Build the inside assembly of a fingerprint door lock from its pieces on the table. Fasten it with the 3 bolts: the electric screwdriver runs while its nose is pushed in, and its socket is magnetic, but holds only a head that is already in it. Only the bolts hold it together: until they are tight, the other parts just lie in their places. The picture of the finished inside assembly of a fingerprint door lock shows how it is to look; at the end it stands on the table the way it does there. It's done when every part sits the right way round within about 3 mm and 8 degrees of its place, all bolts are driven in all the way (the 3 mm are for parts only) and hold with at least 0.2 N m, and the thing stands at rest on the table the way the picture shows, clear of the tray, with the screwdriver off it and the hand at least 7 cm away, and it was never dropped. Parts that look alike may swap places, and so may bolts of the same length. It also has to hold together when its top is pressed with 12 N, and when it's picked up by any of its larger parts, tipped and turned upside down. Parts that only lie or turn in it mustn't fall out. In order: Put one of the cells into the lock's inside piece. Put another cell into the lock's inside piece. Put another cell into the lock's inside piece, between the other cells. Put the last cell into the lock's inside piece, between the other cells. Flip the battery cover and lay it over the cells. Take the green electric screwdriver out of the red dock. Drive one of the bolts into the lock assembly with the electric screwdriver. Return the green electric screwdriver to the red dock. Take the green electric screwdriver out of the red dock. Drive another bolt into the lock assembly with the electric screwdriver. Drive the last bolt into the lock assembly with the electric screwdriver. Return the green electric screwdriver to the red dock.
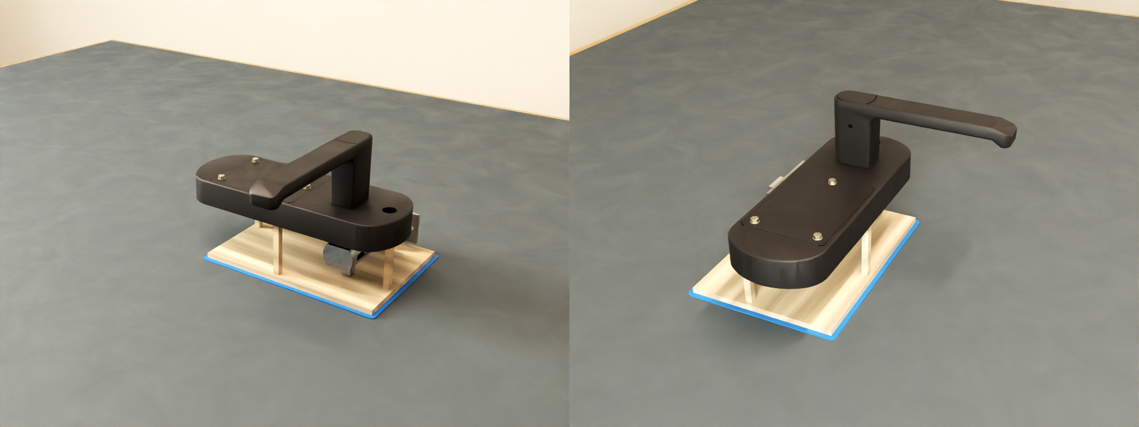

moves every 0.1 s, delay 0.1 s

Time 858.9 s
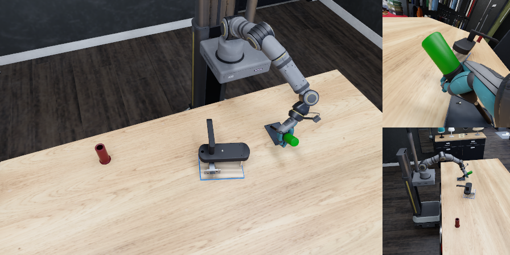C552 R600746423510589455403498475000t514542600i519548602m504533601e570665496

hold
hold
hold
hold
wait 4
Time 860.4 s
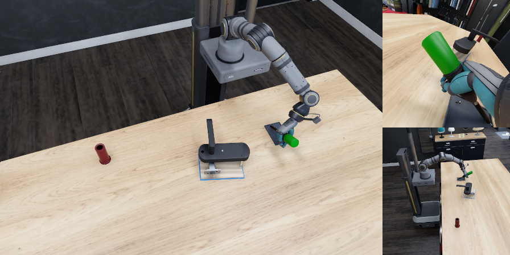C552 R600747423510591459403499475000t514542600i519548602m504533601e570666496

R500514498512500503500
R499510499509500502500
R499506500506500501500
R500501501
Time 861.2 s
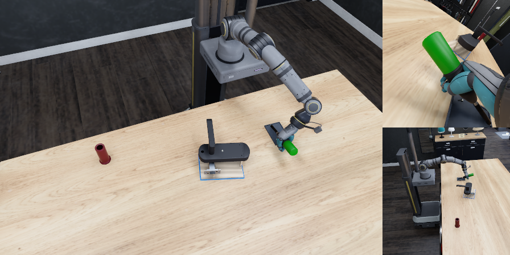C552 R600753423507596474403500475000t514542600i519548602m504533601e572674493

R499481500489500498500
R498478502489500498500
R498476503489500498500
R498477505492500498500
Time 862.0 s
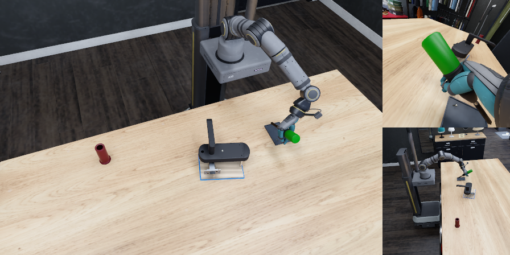C552 R600741424511589455403499475000t514542600i519548602m504533601e569661498

hold
hold
hold
Rt492510495
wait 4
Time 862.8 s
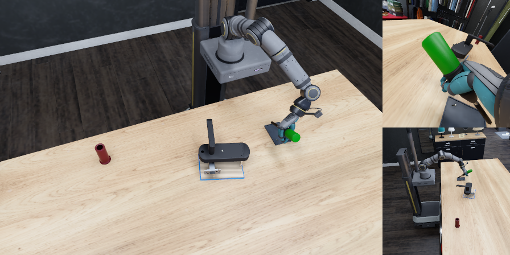C552 R600740424510589455403498475000t514542601i519548602m504533601e569661498

hold
hold
hold
hold
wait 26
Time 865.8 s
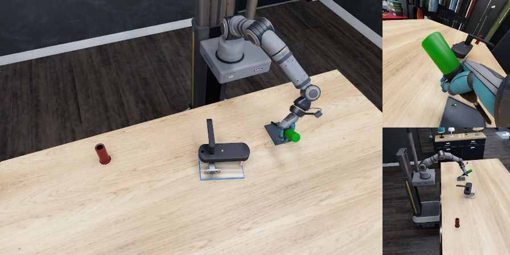C552 R600740424510589455403498475000t514542601i519548602m504533601e569661498

hold
hold
hold
hold
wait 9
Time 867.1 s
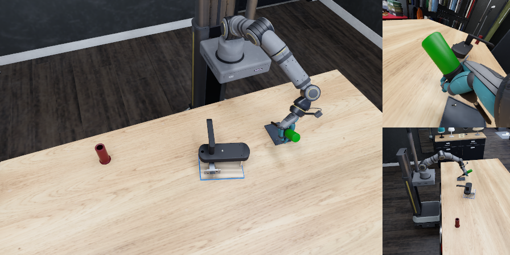C552 R600740424510589455403498475000t514542601i519548602m504533601e569661498

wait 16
Ri499494498
hold
hold
hold
hold
hold
hold
hold
hold
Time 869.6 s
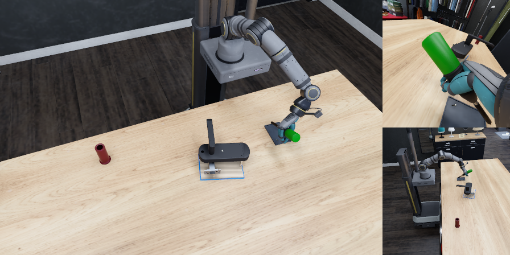C552 R600740424510589455403498475000t514542601i519548602m504533601e569661498

hold
hold
hold
hold
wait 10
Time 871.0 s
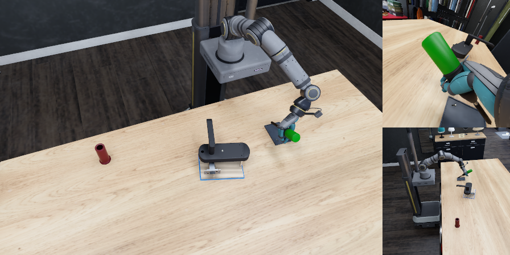C552 R600740424510589455403498475000t514542601i519548602m504533601e569661498

hold
hold
hold
hold
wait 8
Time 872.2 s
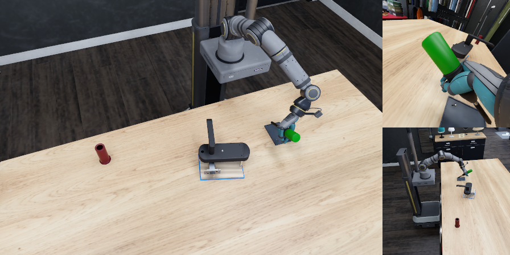C552 R600740424510589455403498475000t514542601i519548602m504533601e569661498

hold
hold
hold
hold
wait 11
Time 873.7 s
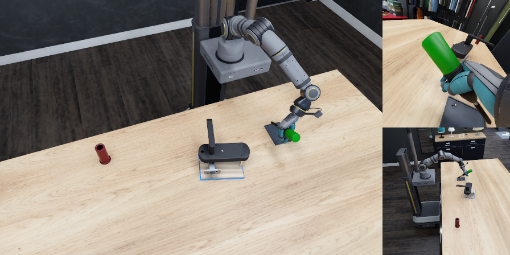C552 R600740424510589455403498475000t514542601i519548602m504533601e569661498

hold
hold
hold
hold
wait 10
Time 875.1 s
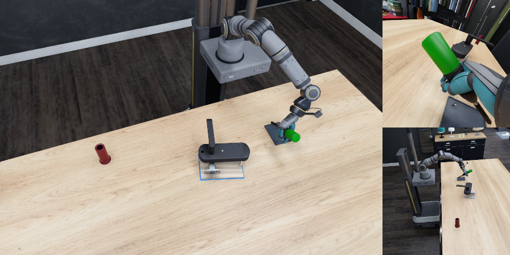C552 R600740424510589455403498475000t514542601i519548602m504533601e569661498

hold
hold
hold
hold
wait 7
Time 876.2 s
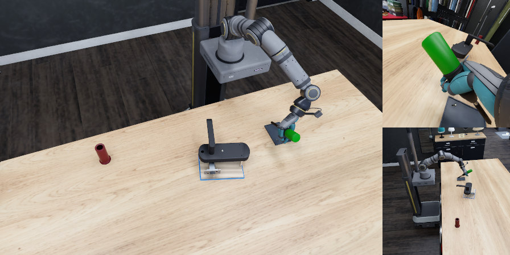C552 R600740424510589455403498475000t514542601i519548602m504533601e569661498

hold
hold
Rt492511494
hold
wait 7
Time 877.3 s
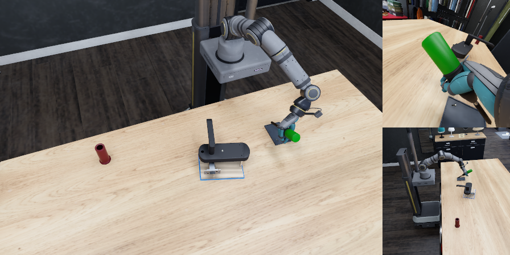C552 R600740424510589455403498475000t514542601i519548602m504533601e569661498

hold
hold
hold
hold
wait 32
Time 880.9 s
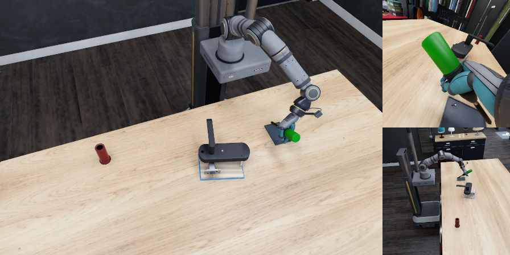C552 R600740424510589455403498475000t514542600i519548603m504533601e569661498

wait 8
Rt492510495
hold
hold
hold
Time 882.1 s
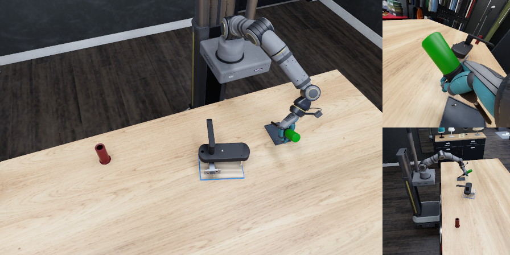C552 R600740424510589455403498475000t514542601i519548603m504533601e569661498

hold
hold
hold
hold
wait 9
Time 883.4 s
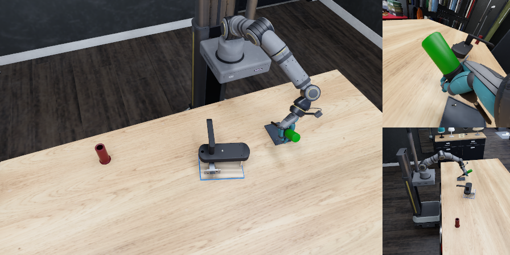C552 R600740424510589455403498475000t514542601i519548603m504533601e569661498

hold
hold
hold
hold
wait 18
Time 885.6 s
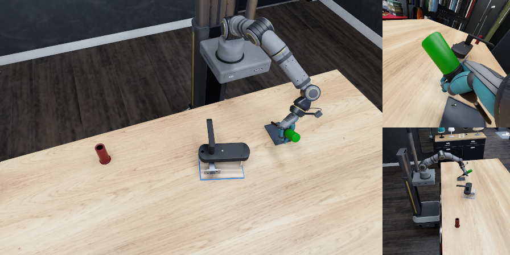C552 R600740424510589455403498475000t514542601i519548603m504533601e569661498

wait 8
Ri500494498
hold
hold
Ri499495498
R499498500
R498495498499500499500
R497490495498500499500
R492482488495500499500
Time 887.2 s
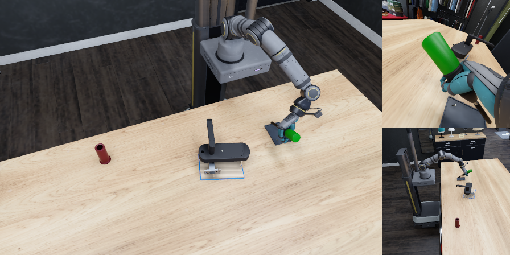C552 R600740424510589455403498475000t514542601i520548602m504533601e569661498

R486474481492501499500
R478467474488502499500
R471462469486503498500
R466460468485503498500
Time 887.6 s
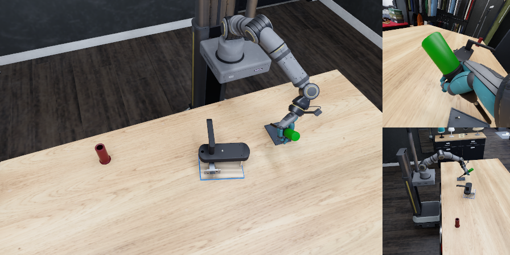C552 R596733418511584447403498476000t514542601i520548602m504533601e567658499

R462460467485503498500
R460461468485503499500
R459462468486503499500
R457465468486503499500
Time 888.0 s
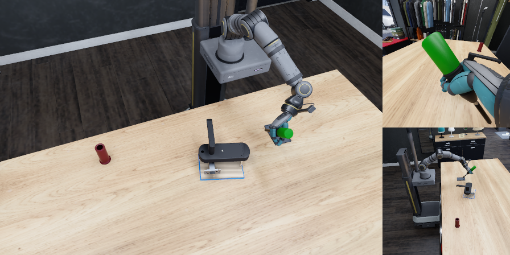C552 R584719405511573433402496480000t514542601i520548602m504533601e562654500

R456467469486503499500e483499498
R454471470487503499500
R455475472488503499500
R459483476490503499500
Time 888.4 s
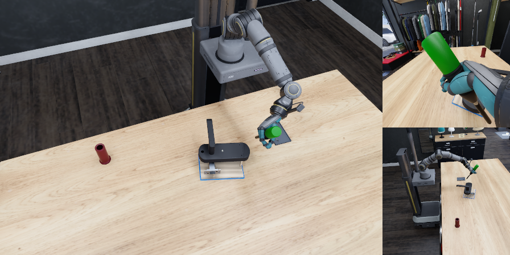C552 R569708394509561421401494484000t514542601i520548602m504533601e556653500

R466492481492502499500
R475502487
R484508492497501500500
R492510497
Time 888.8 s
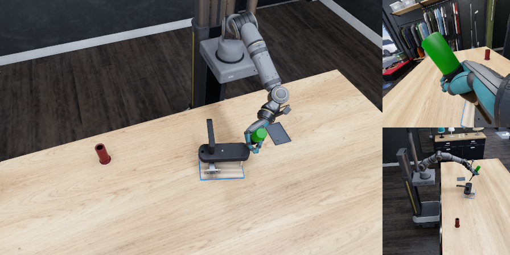C552 R556704386507552415401494488000t514542601i520548602m504533601e553655498

R497508500
R499505501
hold
hold
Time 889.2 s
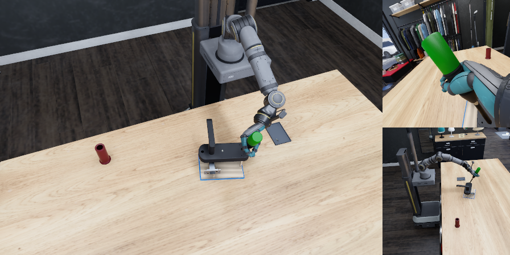C552 R554708385507551414401494488000t514542601i520548602m504533601e553657497

hold
R500499501501500500500
hold
hold
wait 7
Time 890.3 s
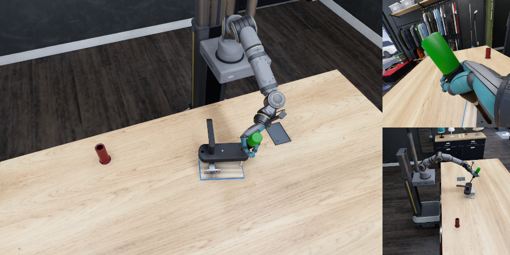C552 R554708385507551414401494488000t514542601i520548602m504533601e553657497

hold
hold
hold
hold
hold
Ri499494498
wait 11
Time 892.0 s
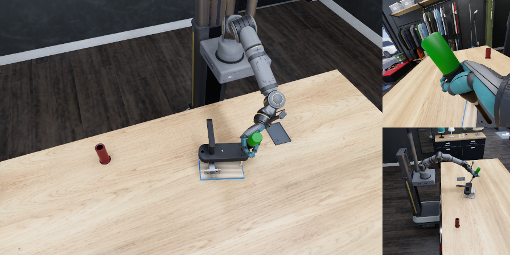C552 R554708385507551414401494488000t514542601i520548602m504533601e553657497

hold
hold
hold
Rm501504503
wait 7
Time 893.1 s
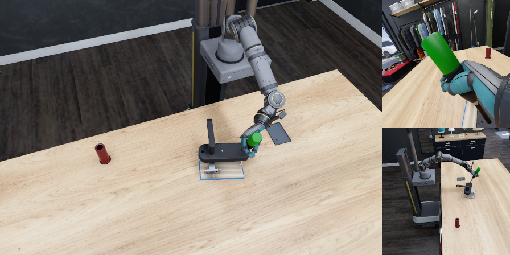C552 R554708385507551414401494488000t514542601i520548602m504534601e553657497

hold
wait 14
Ri498494497
hold
hold
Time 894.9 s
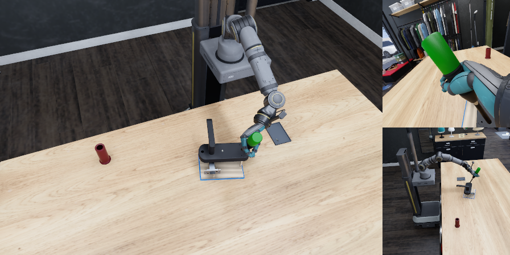C552 R554708385507551414401494488000t514542601i519548602m504534601e553657497

hold
hold
hold
hold
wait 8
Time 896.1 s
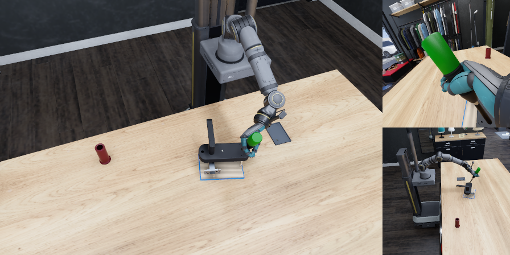C552 R554708385507551414401494488000t514542601i519548602m504534601e553657497

hold
hold
hold
hold
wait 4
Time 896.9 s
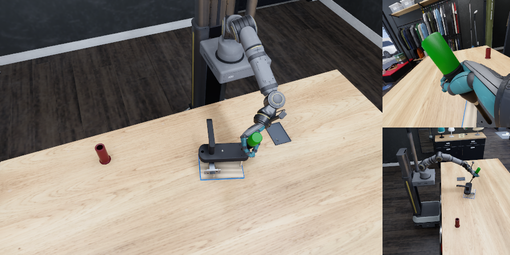C552 R554708385507551414401494488000t514542601i519548602m504534601e553657497

R500498500
R500498498
R500499496
R500500494
R500501494
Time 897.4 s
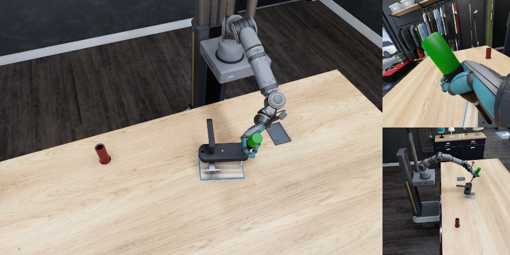C552 R554708384507551414401494489000t514542601i519548602m504534601e553658497

R500500493
R500500493t492511494
R500500493
R500500494
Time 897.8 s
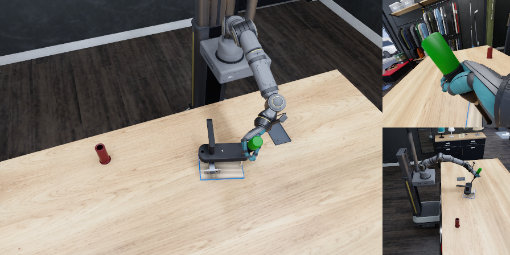C552 R554709381507551414401494489000t514542601i519548602m504534601e553661495

R500500495
R499501497
R499501499
hold
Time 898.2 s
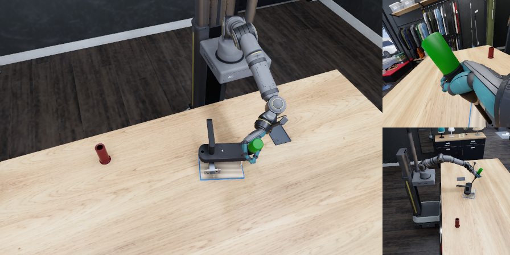C552 R554709379507551414401494488000t514542601i519548602m504534601e554663494

Ri500494498
hold
hold
hold
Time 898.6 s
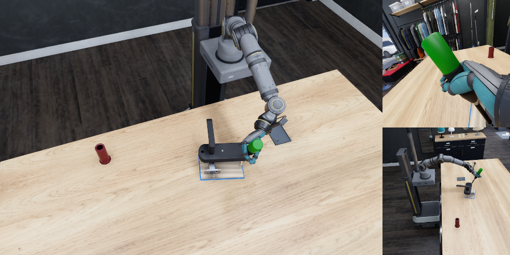C552 R554710379507551414401494488000t514542600i520548602m504534601e554664494

Ri499495498
hold
hold
hold
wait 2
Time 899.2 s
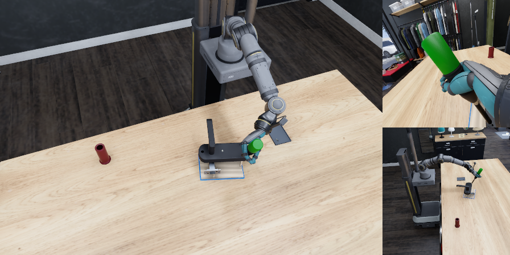C552 R554710379507551414401494488000t514542600i520548602m504534601e554664494

hold
hold
hold
hold
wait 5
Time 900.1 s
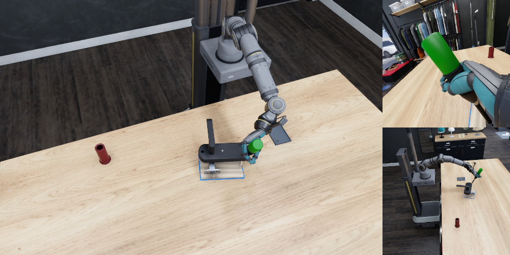C552 R554710379507551414401494488000t514542600i520548602m504534601e554664494

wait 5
Rt492510495
hold
hold
hold
hold
Ri498494498
hold
hold
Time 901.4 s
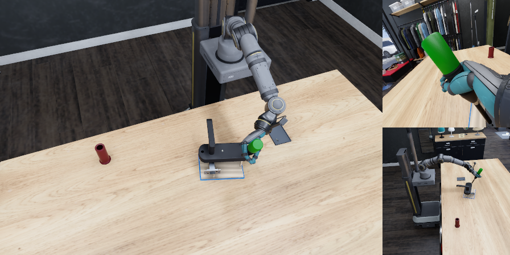C552 R554710379507551414401494488000t514542601i519548602m504534601e554664494

hold
hold
hold
hold
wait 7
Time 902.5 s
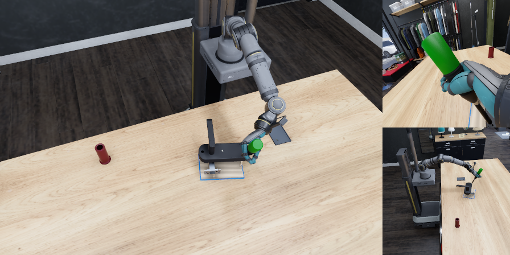C552 R554710379507551414401494488000t514542601i519548602m504534601e554664494

hold
hold
hold
hold
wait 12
